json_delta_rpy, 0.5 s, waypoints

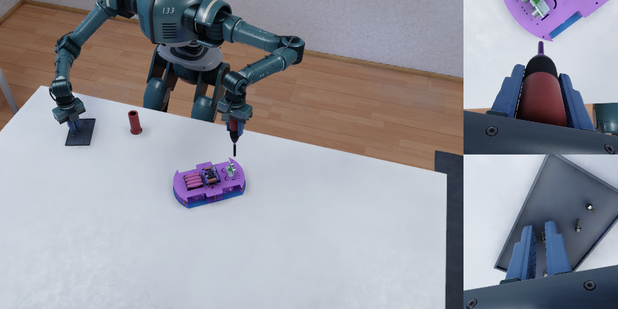R 507 -171 21, 0 0 -100, -94 33 0, 12. L 358 470 193, -1 0 -100, -9 -100 0, 35. Base. Camera 1404 1029 1378, -59 -32 -74, -48 88 0

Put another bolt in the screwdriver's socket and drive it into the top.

{"right": {"position": {"x": -0.7, "y": 0.0, "z": -7.9}, "rotation": {"roll": 0.1, "pitch": -0.2, "yaw": 0.4}}, "left": {"position": {"x": -0.1, "y": -0.1, "z": 1.2}, "rotation": {"roll": 0.0, "pitch": -0.1, "yaw": 0.0}, "grip": 0.00}, "base": {"forward": 0.0, "left": 0.1, "turn_left": 0.0}}
